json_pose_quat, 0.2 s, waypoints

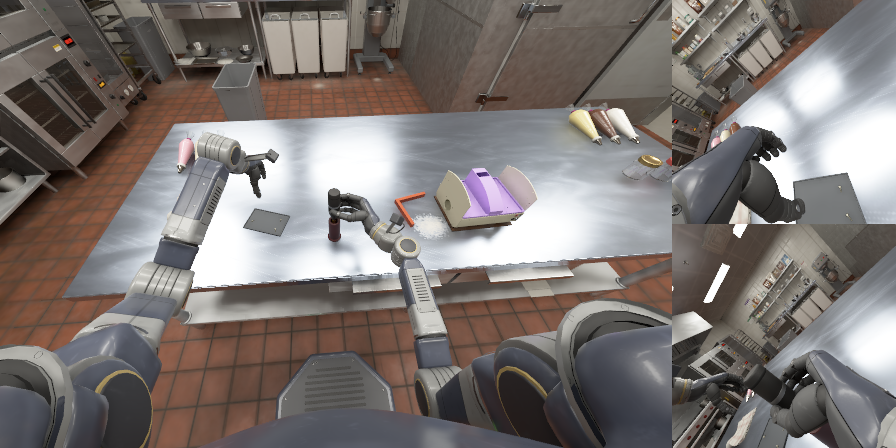R 546 -37 168, 26 96 -5, 96 -26 3, 30, tips 15 27 124, 21 71 125, 3 71 125, -13 70 122, -28 69 109. L 654 198 171, 0 0 -100, -100 0 0, 69, tips 15 -4 124, 21 -89 125, 4 -89 125, -12 -90 121, -28 -91 109. Base. Camera 108 -5 676, 59 -4 -80, -7 -100 0
{"right": {"position": [0.546, -0.037, 0.168], "rotation": [0.410, -0.568, -0.449, -0.555], "gripper": 0.030, "thumb": [0.015, 0.027, 0.124], "index": [0.021, 0.071, 0.125], "middle": [0.003, 0.071, 0.125], "ring": [-0.013, 0.070, 0.122], "little": [-0.028, 0.069, 0.109]}, "left": {"position": [0.654, 0.198, 0.171], "rotation": [0.000, 0.706, -0.709, 0.001], "gripper": 0.069, "thumb": [0.015, -0.004, 0.124], "index": [0.021, -0.089, 0.125], "middle": [0.004, -0.089, 0.125], "ring": [-0.012, -0.090, 0.121], "little": [-0.028, -0.091, 0.109]}, "base": [0.000, 0.000, 0.000]}

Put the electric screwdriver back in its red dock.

{"right": {"position": [0.546, -0.037, 0.157], "gripper": 0.015, "thumb": [0.018, 0.054, 0.115], "index": [0.021, 0.055, 0.121], "middle": [0.004, 0.063, 0.122], "ring": [-0.013, 0.068, 0.121], "little": [-0.028, 0.070, 0.109]}, "left": {"position": [0.653, 0.198, 0.171], "gripper": 0.070, "middle": [0.004, -0.090, 0.125], "ring": [-0.012, -0.090, 0.122], "little": [-0.028, -0.090, 0.109]}}
